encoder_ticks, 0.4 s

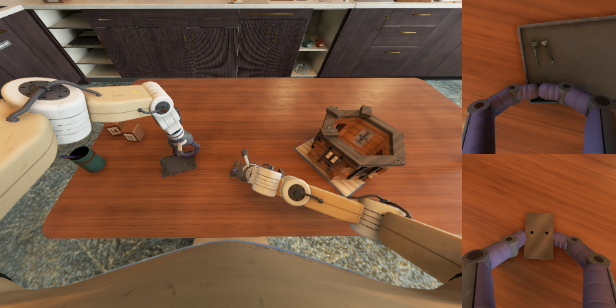R joints 30 19 -70 104 -2 -69 145, 418 -39 16, 61 25 -75, 38 -92 1, 27, tips 0 -22 145, 0 22 146. L joints 86 13 -114 60 -58 11 66, 482 182 12, 3 -12 -99, -26 96 -12, 0, tips 0 7 129, 0 -6 130. Torso joints 483. Base. Head 0 55. Camera 95 0 581, 57 0 -82, 0 -100 0
2389,2261,1250,3232,2030,1260,3693,27,0,-22,145,0,22,146,3025,2196,748,2727,1383,2169,2797,0,0,7,129,0,-6,130,483,0,0,2048,2048,2675

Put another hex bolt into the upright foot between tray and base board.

2390,2261,1248,3230,2031,1260,3693,12,0,4,133,0,-16,126,3048,2207,760,2753,1362,2171,2806,0,0,4,127,0,1,126,483,0,0,2048,2049,2675
